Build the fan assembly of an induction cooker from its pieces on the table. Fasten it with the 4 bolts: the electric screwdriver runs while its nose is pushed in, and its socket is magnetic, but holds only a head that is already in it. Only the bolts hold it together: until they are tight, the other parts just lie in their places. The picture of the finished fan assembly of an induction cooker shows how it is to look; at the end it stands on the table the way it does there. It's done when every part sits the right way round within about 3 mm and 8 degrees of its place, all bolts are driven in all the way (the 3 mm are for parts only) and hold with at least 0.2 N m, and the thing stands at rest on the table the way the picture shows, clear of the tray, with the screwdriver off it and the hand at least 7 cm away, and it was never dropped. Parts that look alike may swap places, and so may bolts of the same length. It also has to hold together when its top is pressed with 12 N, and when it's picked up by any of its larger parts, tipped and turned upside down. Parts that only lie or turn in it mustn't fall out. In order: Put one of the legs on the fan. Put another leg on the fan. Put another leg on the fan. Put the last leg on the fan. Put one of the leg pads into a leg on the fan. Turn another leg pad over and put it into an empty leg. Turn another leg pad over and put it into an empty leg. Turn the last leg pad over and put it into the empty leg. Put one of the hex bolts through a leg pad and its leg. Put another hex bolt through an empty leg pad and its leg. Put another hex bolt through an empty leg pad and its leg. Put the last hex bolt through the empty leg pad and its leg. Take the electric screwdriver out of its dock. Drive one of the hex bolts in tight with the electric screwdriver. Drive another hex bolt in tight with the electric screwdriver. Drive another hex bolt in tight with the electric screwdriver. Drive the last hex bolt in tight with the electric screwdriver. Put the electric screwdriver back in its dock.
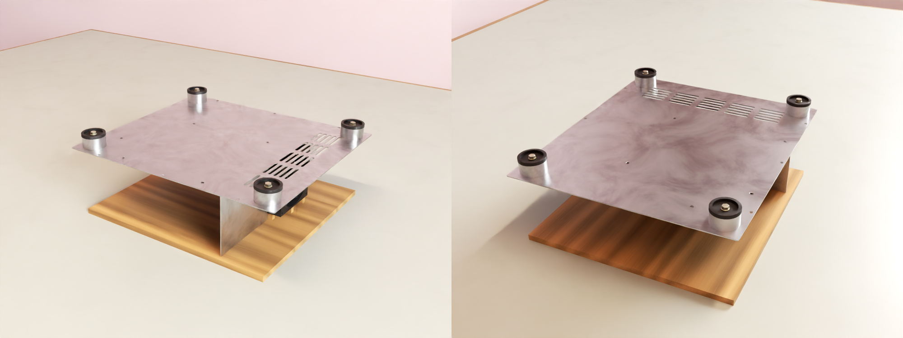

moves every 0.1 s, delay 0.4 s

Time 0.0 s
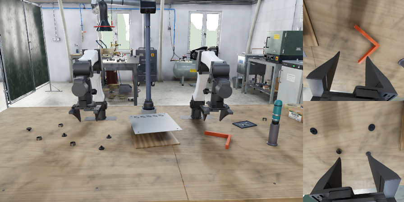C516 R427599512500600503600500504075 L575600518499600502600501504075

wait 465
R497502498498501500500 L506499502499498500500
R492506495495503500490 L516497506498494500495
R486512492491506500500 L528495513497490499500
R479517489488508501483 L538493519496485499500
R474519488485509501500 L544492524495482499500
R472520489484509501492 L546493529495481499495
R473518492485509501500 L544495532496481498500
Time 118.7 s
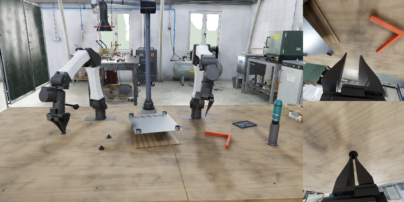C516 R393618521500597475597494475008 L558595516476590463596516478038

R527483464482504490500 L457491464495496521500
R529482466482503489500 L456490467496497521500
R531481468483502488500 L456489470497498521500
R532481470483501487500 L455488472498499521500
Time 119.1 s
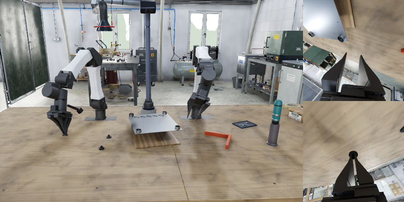C516 R402614505505587452593478470008 L543593501459577452591538485038

R533480473484500486500 L455487476499501521508
R534479478484499486500 L455485479500502521500
R536476481484498485500 L456485482501503522500
R537474485485497485500 L456485486501505522500
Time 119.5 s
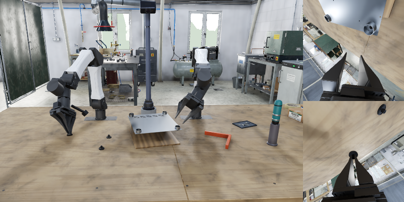C516 R412608492516573433587457474008 L527589490442562447578562486038

R537473487486495484500 L457486490502506521500
R537473492487494484500 L458486494503507519500
R538473496488493484500 L460486498504509519500
R538474501488491485500 L461487502505511518500
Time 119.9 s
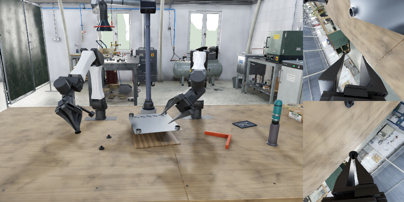C516 R424601485528556422578440484008 L512584483427545449560579485046

R538477504489490485500 L463489505506512517500
R537483508491489484500 L465491508507513517500
R537488512493489485500 L468493512507513515500
R536491516494488486500 L470495515507514514500
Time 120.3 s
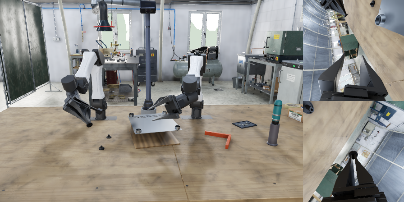C516 R439591481545533417563422504008 L496578482412525460533593485046

R534492520494487487500 L474497517507515511500
R529492521495487488500 L478500518506515509500
R525493522497488490500 L481503518506512507500
R520494521497490492500 L481506517505509504500
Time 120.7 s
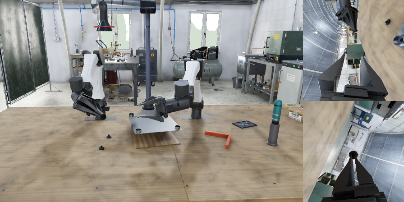C516 R453584485562512422545413521008 L483574486403508476511599490046

R516497518498492494500 L482505515503506502500
R512499515499493495500 L484498513501503502500
R509500512500494497500 L488494510499501501500
L493498507
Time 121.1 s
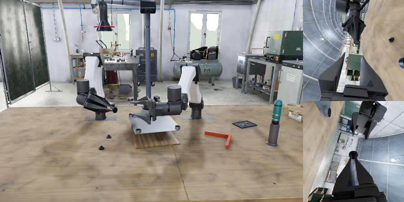C516 R463580492574498432528410533008 L476574493400500492500600497046

hold
hold
L499494502499500501500
hold
